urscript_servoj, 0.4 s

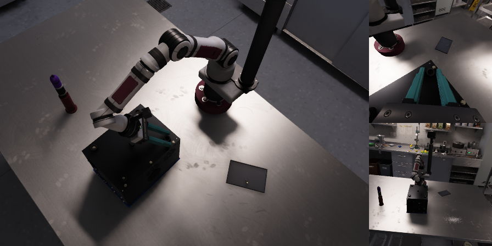R joints 2 45 76 -19 123 -14, 346 84 195, -59 42 -69, 58 81 0, 31. Camera 618 413 1078, -35 -33 -88, -73 68 4
servoj([0.0402, 0.7856, 1.3254, -0.3259, 2.1503, -0.2512])
rq_move(157)

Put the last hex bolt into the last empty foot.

servoj([0.0427, 0.7533, 1.3095, -0.3676, 2.2208, -0.2768])
